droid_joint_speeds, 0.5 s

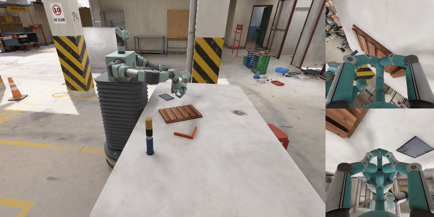R joints 92 33 -101 104 -104 53 105, 526 -16 131, 17 54 -82, -69 66 29, 13, tips 0 -15 133, 12 7 132, -13 8 132. L joints 62 21 -62 72 -102 91 84, 528 -12 72, -23 -72 -66, 20 62 -75, 0, tips 0 8 131, 7 -3 131, -8 -4 131. Torso joints 301. Base. Camera 585 -1430 702, -13 88 -47, 99 14 0

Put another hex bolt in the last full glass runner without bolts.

[-0.13, -0.04, -0.02, -0.06, -0.10, -0.08, 0.03, 0.91, 0.000, 0.000, 0.000, 0.000, 0.000, 0.000, 0.000, 0.000, 0.000, 0.00, 0.00, 0.00, 0.00, 0.00, 0.00, 0.00, 1.00, 0.000, 0.000, 0.000, 0.000, 0.000, 0.000, 0.000, 0.000, 0.000, 0.000, 0.000, 0.000, 0.000]
